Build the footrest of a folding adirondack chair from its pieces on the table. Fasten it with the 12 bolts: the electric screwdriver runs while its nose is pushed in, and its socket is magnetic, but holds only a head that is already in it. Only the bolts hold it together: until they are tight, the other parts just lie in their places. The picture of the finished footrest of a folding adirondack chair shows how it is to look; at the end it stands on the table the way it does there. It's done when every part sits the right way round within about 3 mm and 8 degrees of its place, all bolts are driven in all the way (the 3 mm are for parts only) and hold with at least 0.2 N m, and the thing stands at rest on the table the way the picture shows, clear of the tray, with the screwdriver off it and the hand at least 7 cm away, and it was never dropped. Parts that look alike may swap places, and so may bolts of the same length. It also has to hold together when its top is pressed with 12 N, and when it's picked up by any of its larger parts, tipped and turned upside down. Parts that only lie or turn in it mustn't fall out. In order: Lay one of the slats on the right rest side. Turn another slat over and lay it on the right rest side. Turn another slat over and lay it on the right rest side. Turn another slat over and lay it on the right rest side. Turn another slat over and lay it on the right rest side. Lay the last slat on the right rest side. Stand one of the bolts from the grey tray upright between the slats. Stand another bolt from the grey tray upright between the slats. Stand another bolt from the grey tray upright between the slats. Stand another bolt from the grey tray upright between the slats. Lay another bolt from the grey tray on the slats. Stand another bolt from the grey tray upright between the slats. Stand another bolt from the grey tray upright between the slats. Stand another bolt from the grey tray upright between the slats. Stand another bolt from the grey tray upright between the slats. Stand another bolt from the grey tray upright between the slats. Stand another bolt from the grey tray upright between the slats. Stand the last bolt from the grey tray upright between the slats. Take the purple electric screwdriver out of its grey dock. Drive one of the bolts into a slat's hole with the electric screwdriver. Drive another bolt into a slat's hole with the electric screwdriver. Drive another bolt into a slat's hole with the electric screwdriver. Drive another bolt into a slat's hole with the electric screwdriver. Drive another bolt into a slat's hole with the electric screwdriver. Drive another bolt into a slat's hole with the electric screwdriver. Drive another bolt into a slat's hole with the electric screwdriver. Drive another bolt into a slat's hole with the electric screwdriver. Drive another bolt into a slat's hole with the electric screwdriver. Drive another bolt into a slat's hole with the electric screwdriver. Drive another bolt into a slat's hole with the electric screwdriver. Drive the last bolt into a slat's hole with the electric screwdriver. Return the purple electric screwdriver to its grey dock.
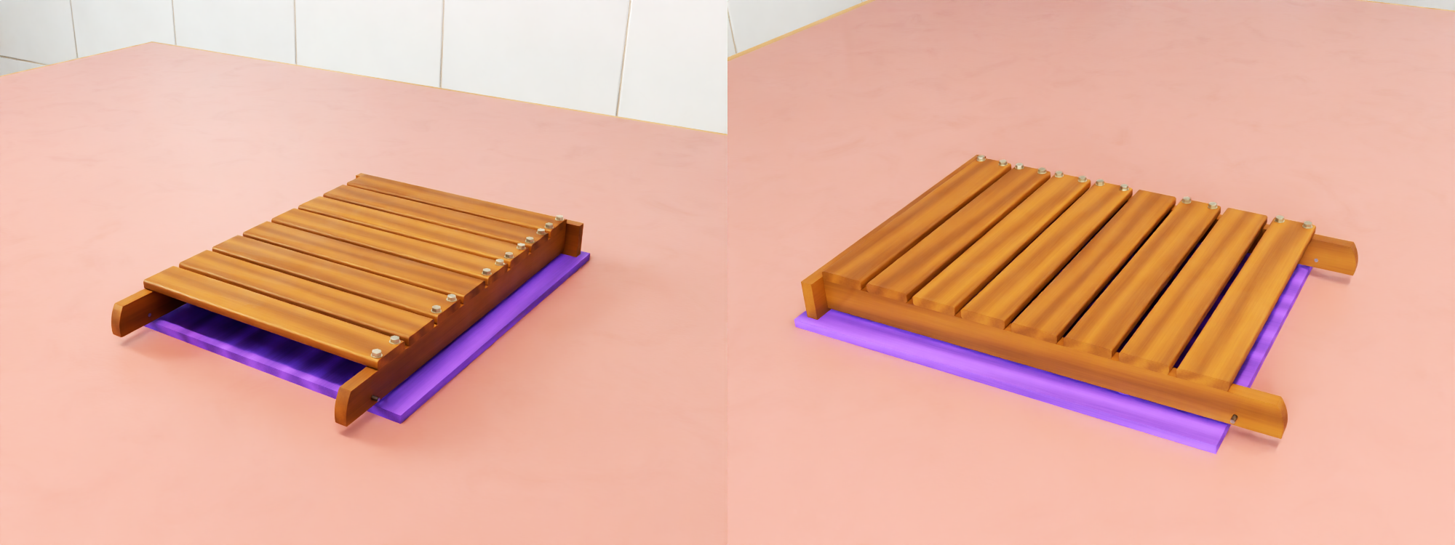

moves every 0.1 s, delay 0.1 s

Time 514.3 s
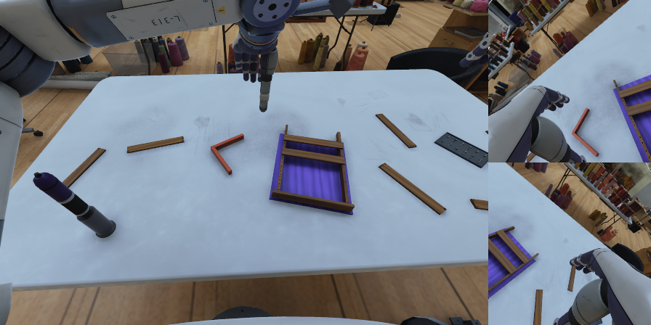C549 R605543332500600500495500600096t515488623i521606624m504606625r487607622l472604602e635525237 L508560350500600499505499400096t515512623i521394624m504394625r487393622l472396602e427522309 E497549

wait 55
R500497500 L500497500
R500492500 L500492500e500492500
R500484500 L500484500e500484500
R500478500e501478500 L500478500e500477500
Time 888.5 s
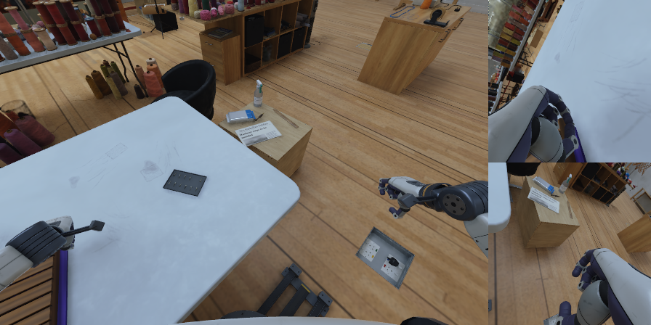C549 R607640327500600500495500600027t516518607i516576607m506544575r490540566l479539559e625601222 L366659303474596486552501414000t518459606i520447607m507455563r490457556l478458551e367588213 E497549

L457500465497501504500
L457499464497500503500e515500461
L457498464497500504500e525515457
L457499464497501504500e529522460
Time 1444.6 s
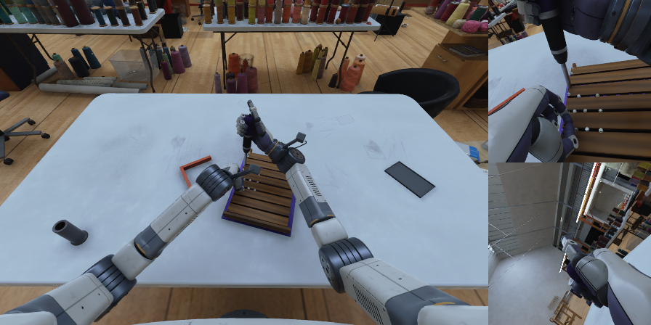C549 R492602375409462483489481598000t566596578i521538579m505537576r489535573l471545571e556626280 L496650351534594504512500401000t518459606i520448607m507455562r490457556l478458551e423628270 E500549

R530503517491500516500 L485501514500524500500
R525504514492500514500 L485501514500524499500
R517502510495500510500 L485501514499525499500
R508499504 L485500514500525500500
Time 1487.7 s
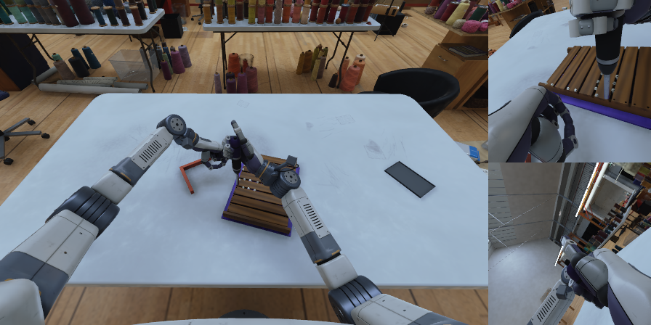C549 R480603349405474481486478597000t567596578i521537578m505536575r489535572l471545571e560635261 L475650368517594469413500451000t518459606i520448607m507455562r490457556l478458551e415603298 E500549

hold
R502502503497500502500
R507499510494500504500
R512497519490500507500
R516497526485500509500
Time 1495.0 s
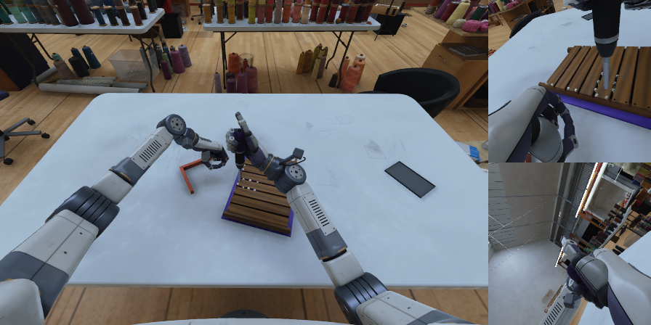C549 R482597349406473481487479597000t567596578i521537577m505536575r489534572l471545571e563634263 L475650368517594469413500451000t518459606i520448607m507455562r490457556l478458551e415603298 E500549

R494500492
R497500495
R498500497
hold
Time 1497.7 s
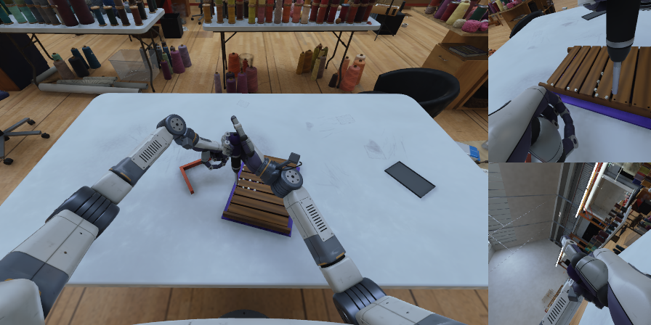C549 R481597347406473481487479597000t567596578i521537577m505536575r489534572l471545571e563634261 L475650368517594469413500451000t518459606i520448607m507455562r490457556l478458551e415603298 E500549

R512500519499500499500e507494515
R512500519499500499500
R509500515
R506499510499500499500
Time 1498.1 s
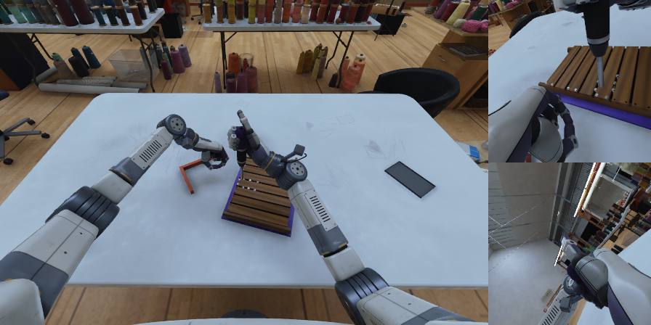C550 R485597354406473481486480597000t567596578i521537577m505536575r489534572l471545571e564633265 L475650368517594469413500451000t518459606i520448607m507455562r490457556l478458551e415603298 E500549

R503499506
R502499504
hold
hold
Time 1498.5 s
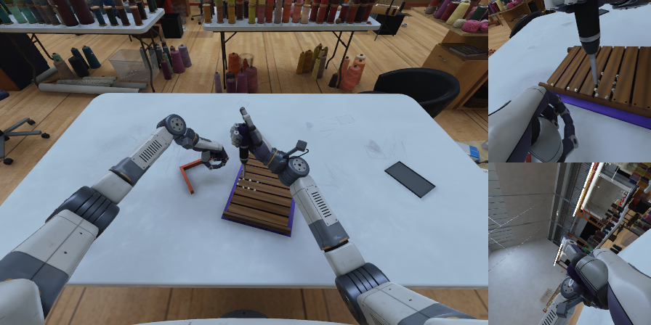C549 R486597356405473481486481597000t567596578i521537577m505536575r489534572l471545571e565632267 L475650368517594469413500451000t518459606i520448607m507455562r490457556l478458551e415603298 E500549

hold
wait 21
R499504500
R499508500
R498510501
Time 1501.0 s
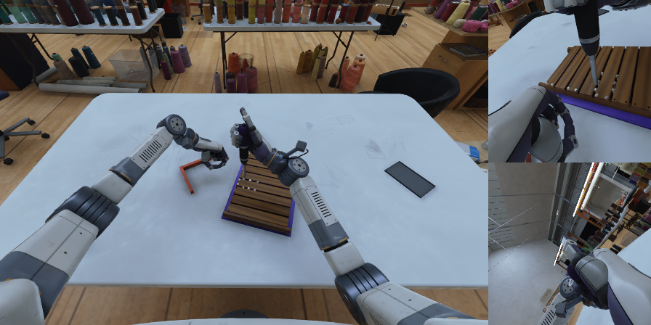C549 R486599356405473482486481597000t567596578i521537577m505536575r489534572l471545571e564632267 L475650368517594469413500451000t518459606i520448607m507455562r490457556l478458551e415603298 E500549

R498508501
R499507501
R500506501
R500505500
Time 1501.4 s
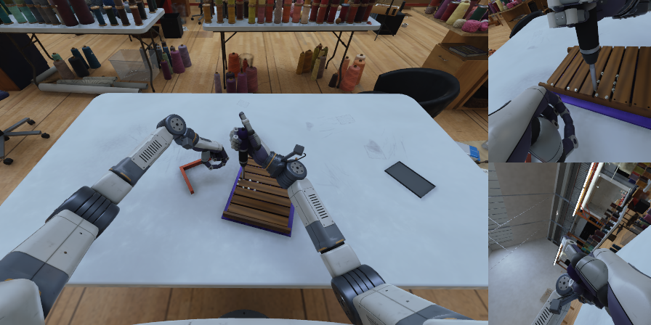C549 R485602357405473481486481597000t567596578i521537577m505536575r489534572l471545571e562632266 L475650368517594469413500451000t518459606i520448607m507455562r490457556l478458551e415603298 E500549

R500506500
R500507500
R501507501
hold
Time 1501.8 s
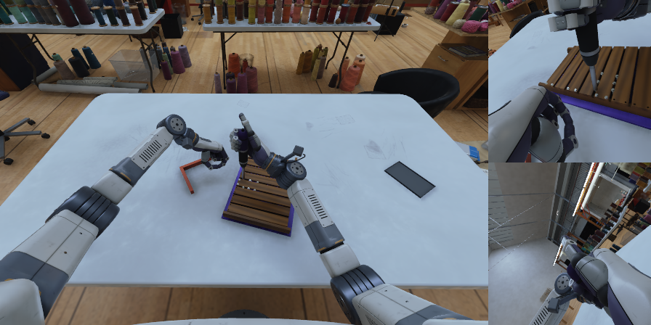C549 R485603357405474481486481597000t567596578i521537577m505536575r489534572l471545571e562632267 L475650368517594469413500451000t518459606i520448607m507455562r490457556l478458551e415603298 E500549

hold
R500502501500500500500
R500499501
R500497500
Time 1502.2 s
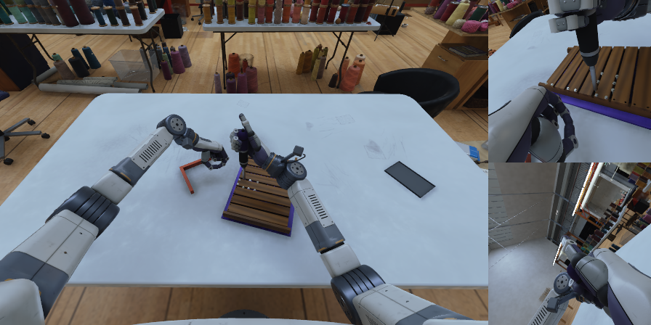C549 R485603357405474481486481597000t567596578i521537577m505536575r489534572l471545571e562632267 L475650368517594469413500451000t518459606i520448607m507455562r490457556l478458551e415603298 E500549

R501495500
R501490500
R500483499
R496485493
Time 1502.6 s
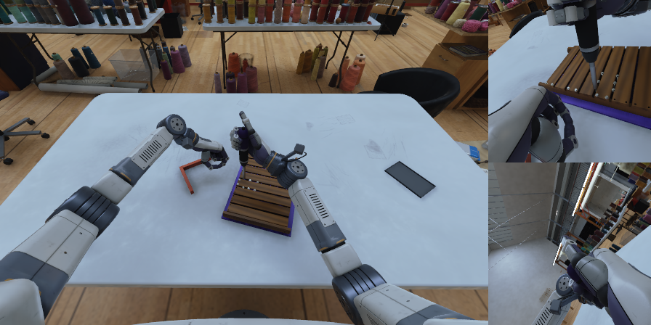C550 R485600357405474482486481597000t567596578i521537577m505536575r489534572l471545571e563632266 L475650368517594469413500451000t518459606i520448607m507455562r490457556l478458551e415603298 E500549

R492491486e505501495
R489497482
R488499481
R490500485
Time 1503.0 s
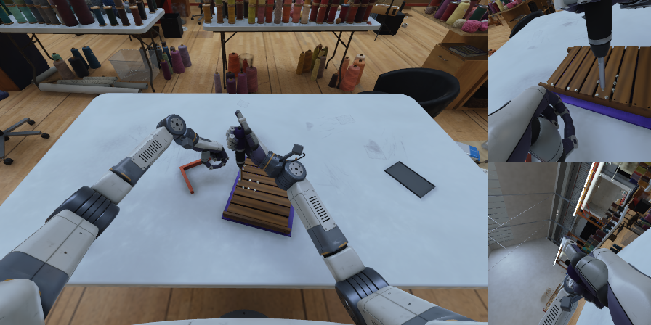C549 R482597352405474482486481597000t567596578i521537577m505536575r489534572l471545571e564633265 L475650368517594469413500451000t518459606i520448607m507455562r490457556l478458551e415603298 E500549

R492500489
R496499493
R497500496
hold
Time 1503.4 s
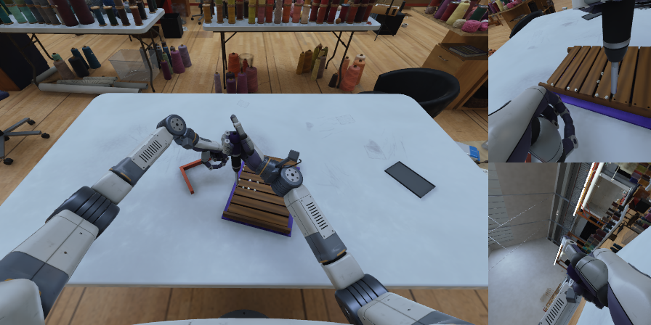C549 R480598348405473482486481597000t567596578i521537577m505536575r489534572l471545571e564634262 L475650368517594469413500451000t518459606i520448607m507455562r490457556l478458551e415603298 E500549

hold
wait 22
R500500499
R500502499
R499504499
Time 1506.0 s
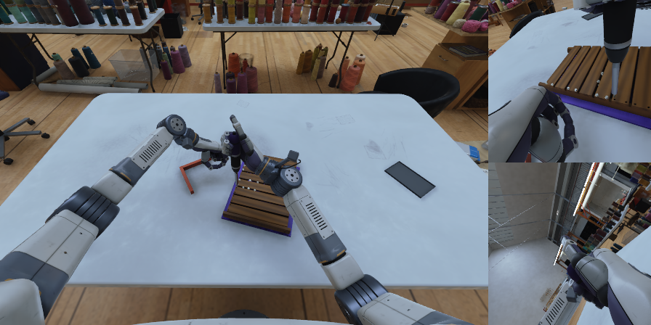C549 R479598347405474481486481597000t567596578i521537577m505536575r489534572l471545571e564634261 L475650368517594469413500451000t518459606i520448607m507455562r490457556l478458551e415603298 E500549

hold
R499502500
R500502500
R500503500
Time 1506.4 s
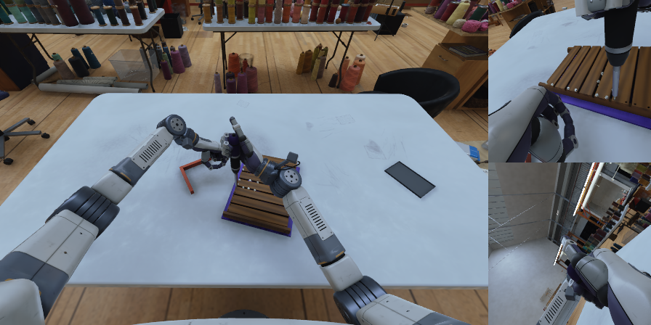C549 R479599347405473481486481597000t567596578i521537577m505536575r489534572l471545571e563634261 L475650368517594469413500451000t518459606i520448607m507455562r490457556l478458551e415603298 E500549

R500503500
R500503500
R500503500
R500503500
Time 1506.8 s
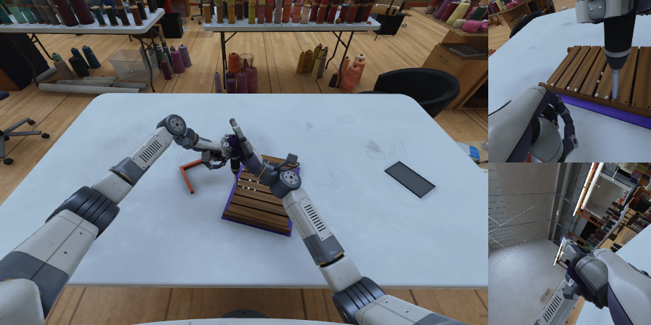C549 R479600347405473481486481597000t567596578i521537577m505536575r489534572l471545571e562635260 L475650368517594469413500451000t518459606i520448607m507455562r490457556l478458551e415603298 E500549

R500503500
R500503499
R500503500
R500499500
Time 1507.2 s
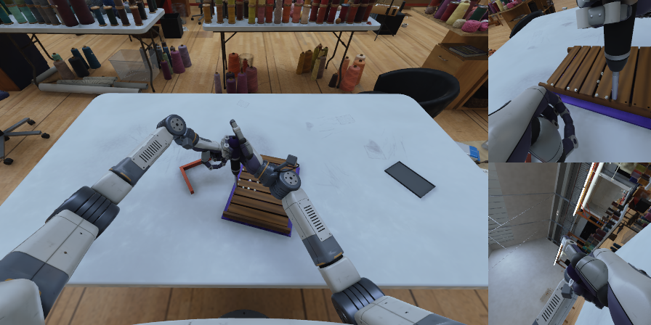C549 R479601347405473482486481597000t567596578i521537577m505536575r489534572l471545571e562635260 L475650368517594469413500451000t518459606i520448607m507455562r490457556l478458551e415603298 E500549

hold
hold
hold
hold
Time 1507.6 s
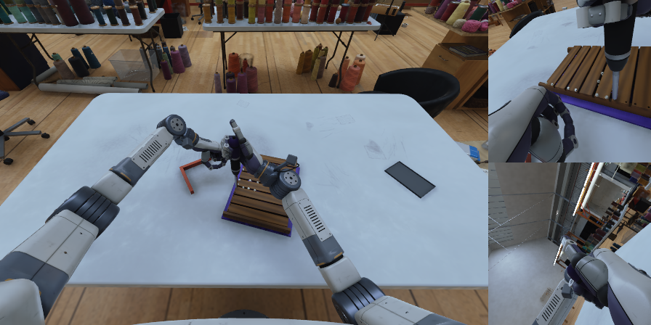C549 R479601347405473482486481597000t567596578i521537577m505536575r489534572l471545571e562635260 L475650368517594469413500451000t518459606i520448607m507455562r490457556l478458551e415603298 E500549

hold
hold
hold
hold
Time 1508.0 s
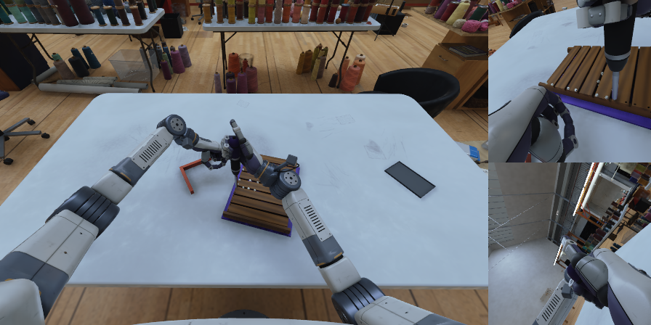C549 R479601347405473482486481597000t567596578i521537577m505536575r489534572l471545571e562635260 L475650368517594469413500451000t518459606i520448607m507455562r490457556l478458551e415603298 E500549

R499500499
R499501499
R499502499
R499503499
R499504499
R499505499
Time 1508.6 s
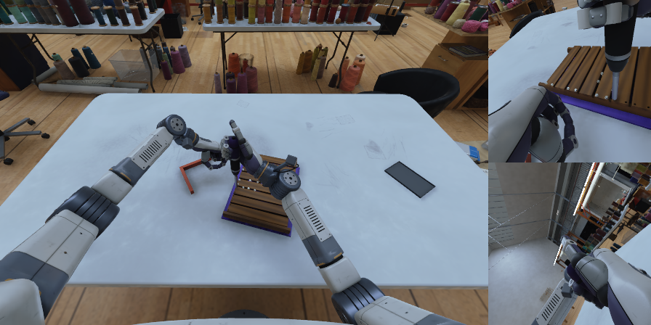C549 R479601347405474481486481597000t567596578i521537577m505536575r489534572l471545571e562635260 L475650368517594469413500451000t518459606i520448607m507455562r490457556l478458551e415603298 E500549

R499505500
hold
hold
R500504501
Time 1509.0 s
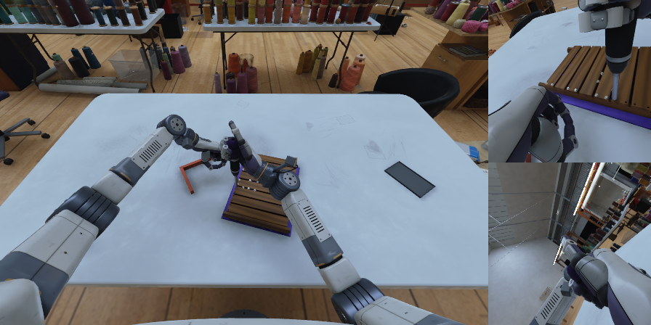C549 R478602347405475481486480597000t567596578i521537577m505536575r489534572l471545571e562635260 L475650368517594469413500451000t518459606i520448607m507455562r490457556l478458551e415603298 E500549

hold
hold
hold
R500504501
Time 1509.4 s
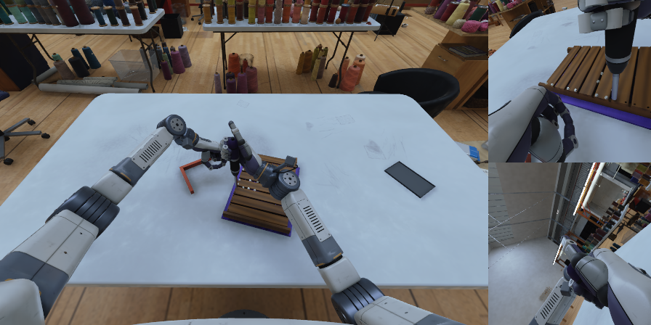C549 R478602347405475481486480597000t567596578i521537577m505536575r489534572l471545571e562635260 L475650368517594469413500451000t518459606i520448607m507455562r490457556l478458551e415603298 E500549

hold
R500504500
hold
hold
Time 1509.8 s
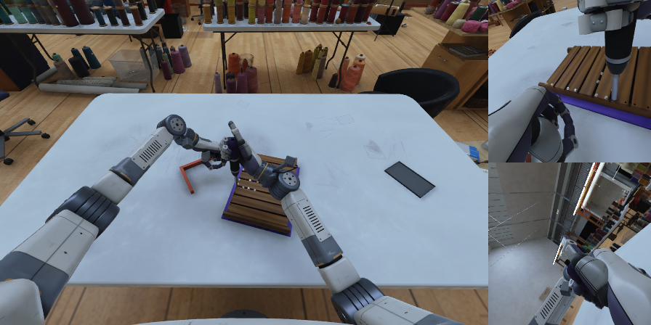C549 R478602347405475481486480597000t567596578i521537577m505536575r489534572l471545571e562635260 L475650368517594469413500451000t518459606i520448607m507455562r490457556l478458551e415603298 E500549

R500505501
hold
hold
hold
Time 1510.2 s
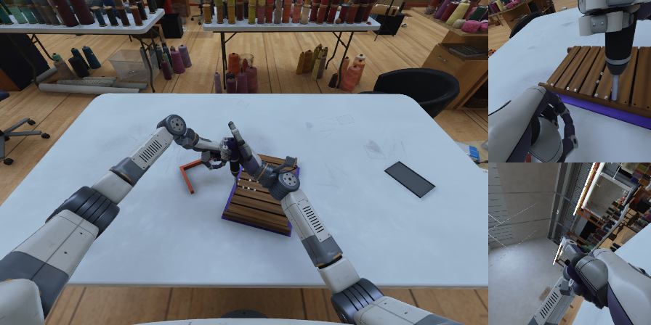C549 R478603347405475481486480597000t567596578i521537577m505536575r489534572l471545571e561635260 L475650368517594469413500451000t518459606i520448607m507455562r490457556l478458551e415603298 E500549

R500504500
hold
hold
hold
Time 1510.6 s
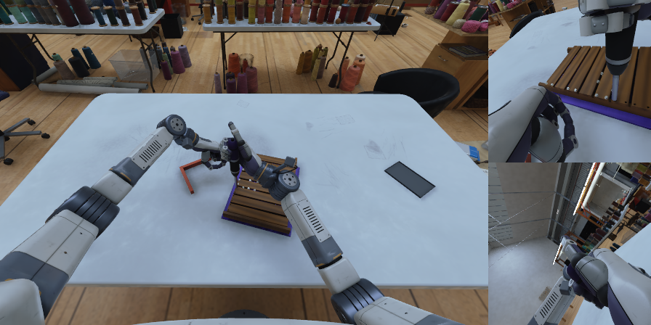C549 R478603347405475481486480597000t567596578i521537577m505536575r489534572l471545571e561635260 L475650368517594469413500451000t518459606i520448607m507455562r490457556l478458551e415603298 E500549

R500505501
hold
hold
hold
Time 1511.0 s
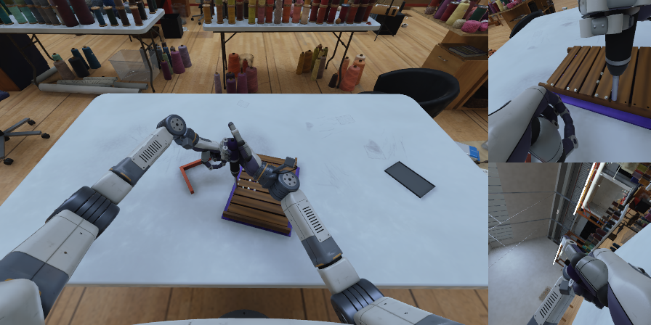C549 R478603347405475481486480597000t567596578i521537577m505536575r489534572l471545571e561635260 L475650368517594469413500451000t518459606i520448607m507455562r490457556l478458551e415603298 E500549

hold
hold
hold
R501504501
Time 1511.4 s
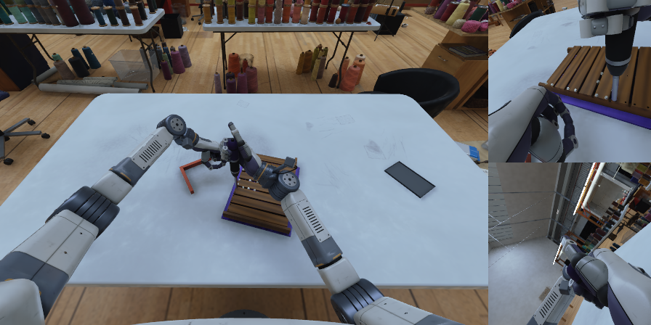C549 R478603347405475481486480597000t567596578i521537577m505536575r489534572l471545571e561635260 L475650368517594469413500451000t518459606i520448607m507455562r490457556l478458551e415603298 E500549

hold
hold
R500505500
hold
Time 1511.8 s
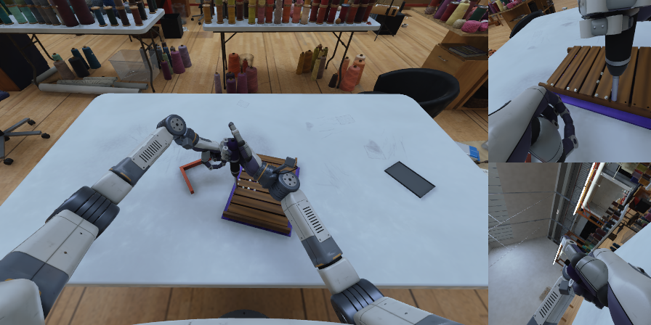C549 R478603347405475481486480597000t567596578i521537577m505536575r489534572l471545571e561635260 L475650368517594469413500451000t518459606i520448607m507455562r490457556l478458551e415603298 E500549

hold
R500504501
hold
hold
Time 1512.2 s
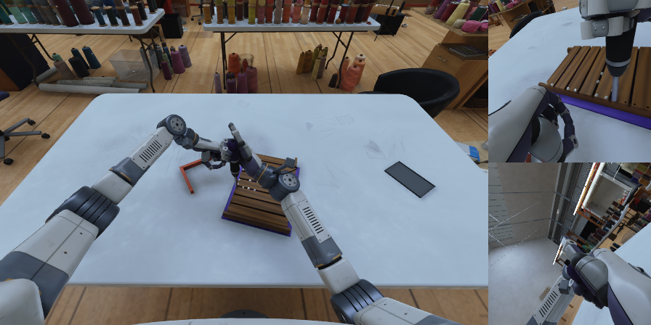C549 R478604347405475481486480597000t567596578i521537577m505536575r489534572l471545571e561635260 L475650368517594469413500451000t518459606i520448607m507455562r490457556l478458551e415603298 E500549

R500504501
Ri500500495m500502493
Rr500502493
hold
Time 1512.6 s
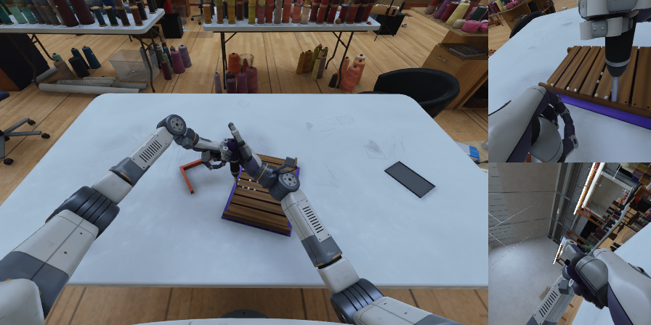C549 R478604347405475481485480597000t567596578i521536577m505536575r489534571l471545571e561635260 L475650368517594469413500451000t518459606i520448607m507455562r490457556l478458551e415603298 E500549

hold
hold
hold
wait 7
R502503503498500502500
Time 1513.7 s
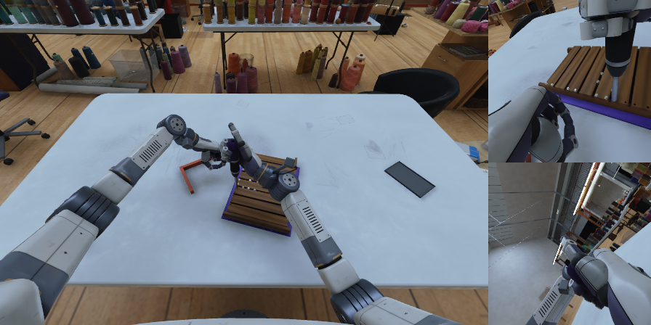C549 R478604347405475481486480597000t567596578i521536577m505536575r489534571l471545571e561635260 L475650368517594469413500451000t518459606i520448607m507455562r490457556l478458551e415603298 E500549

R507499509495500504500
R512497517490500506500
R516498525486500509500
R518501530483501510500
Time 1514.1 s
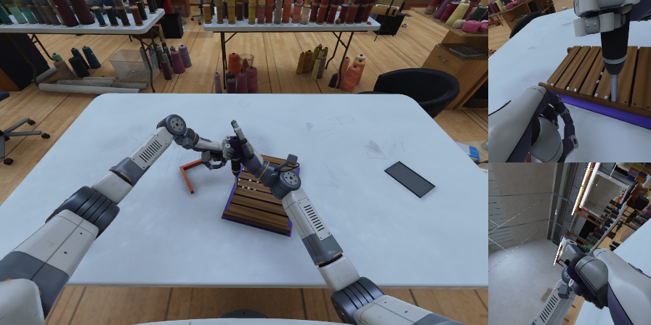C549 R481602351406469483486487598000t567596578i521536577m505536575r489534571l471545571e562634262 L475650368517594469413500451000t518459606i520448607m507455562r490457556l478458551e415603298 E500549

R519503532482501510500
R518506529483500510500
R516506525486500508500
R511505517490500505500
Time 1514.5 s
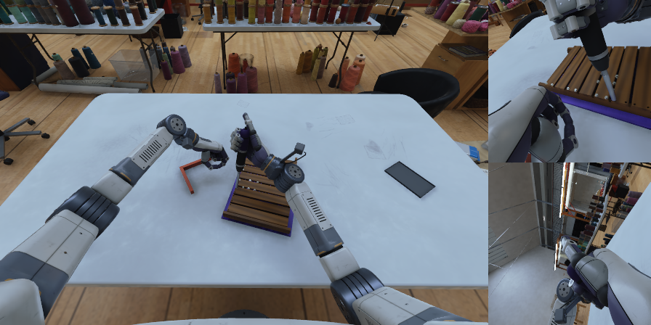C549 R488602363412454492487508599000t567596578i521536577m505536575r489534571l471545571e562633266 L475650368517594469413500451000t518459606i520448607m507455562r490457556l478458551e415603298 E500549

R506500509
R500495500500501500500
R495488491505501497500
R492485486509500494500
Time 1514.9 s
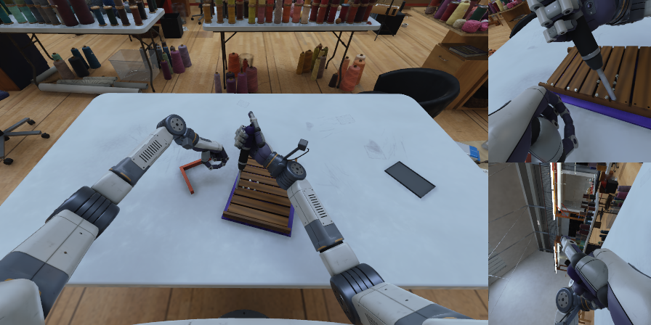C550 R490602365413450495487513598000t567596578i521536577m505536575r489534571l471545571e562632266 L475650368517594469413500451000t518459606i520448607m507455562r490457556l478458551e415603298 E500549

R496488487510499493500e508499500
R501494489511500493500e508499500
R505496489513500492500
R506496488514500492500
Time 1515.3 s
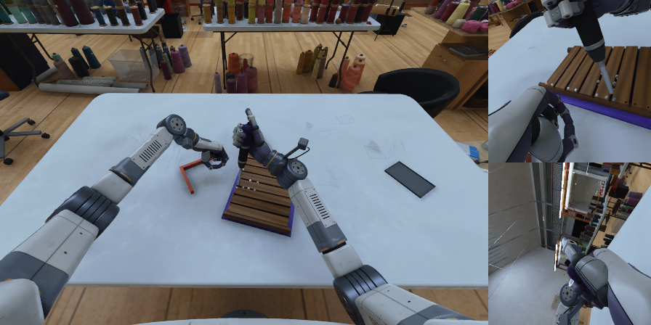C549 R489599361410458489487502599000t567596578i521536577m505536575r489534571l471545571e564632266 L475650368517594469413500451000t518459606i520448607m507455562r490457556l478458551e415603298 E500549

R505495489513500492500
R504497491511500494500
R503498493508499495500
R502499495505499497500
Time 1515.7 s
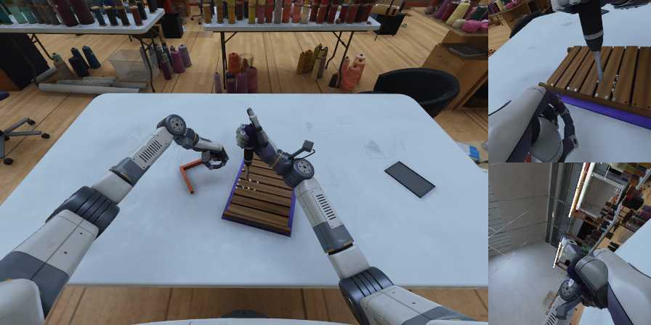C549 R490598356406470483487486598000t567596578i521536577m505536575r489534571l471545571e566632265 L475650368517594469413500451000t518459606i520448607m507455562r490457556l478458551e415603298 E500549

R501498497503500498500
R500499498502500499500
hold
R500500500
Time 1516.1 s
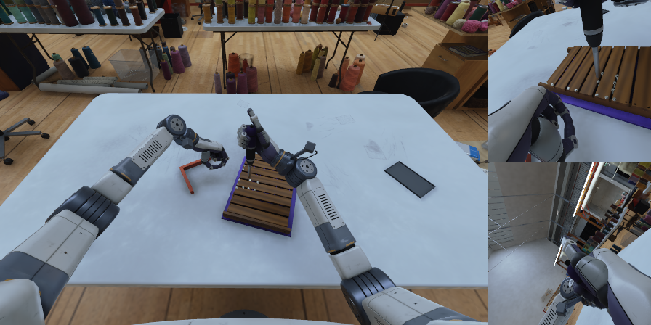C549 R491598355405473481486481597000t567596578i521536577m505536575r489534571l471545571e567632265 L475650368517594469413500451000t518459606i520448607m507455562r490457556l478458551e415603298 E500549

hold
hold
R500499500500500499500
hold
hold
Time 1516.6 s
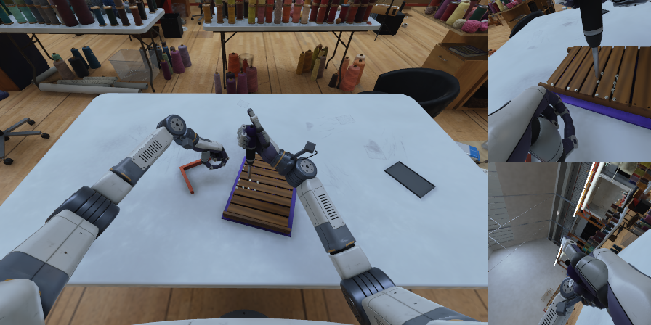C549 R491598355405473481486481597000t567596578i521536577m505536575r489534571l471545571e567632265 L475650368517594469413500451000t518459606i520448607m507455562r490457556l478458551e415603298 E500549

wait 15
R500501500
R500505500
R500509500
R500509500
